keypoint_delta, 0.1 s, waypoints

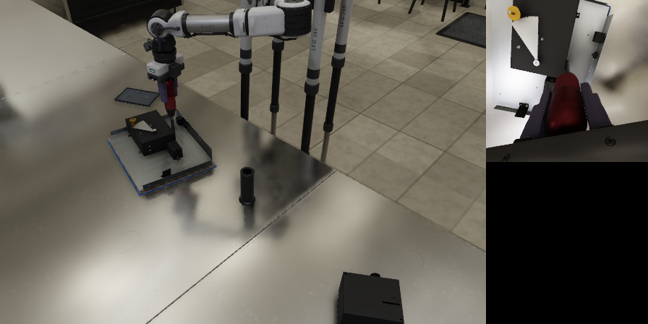R -230 665 1114, -2 100 -1, 55 2 83, 36. Base. Camera 856, 0 64 77, 100 0 0

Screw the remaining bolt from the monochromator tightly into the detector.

R501488499517500531478499473 B500500500
